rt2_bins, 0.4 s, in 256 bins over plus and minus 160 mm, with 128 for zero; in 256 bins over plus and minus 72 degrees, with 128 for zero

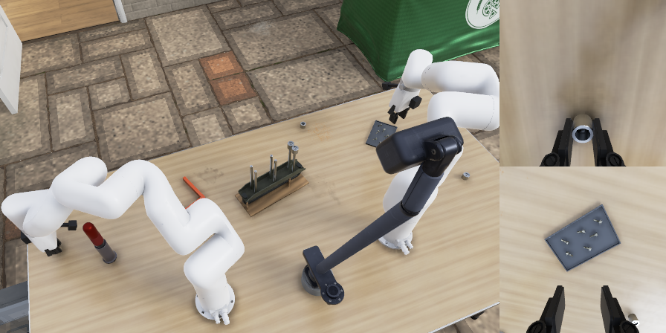R 436 -549 156, 0 1 -100, 22 -98 -1, 42. L 423 793 37, 0 0 -100, -100 0 0, 23. Camera -383 346 1256, 57 -19 -80, -35 -94 -2

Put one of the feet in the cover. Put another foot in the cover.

0 91 68 108 128 128 128 135 128 128 128 128 128 128 252
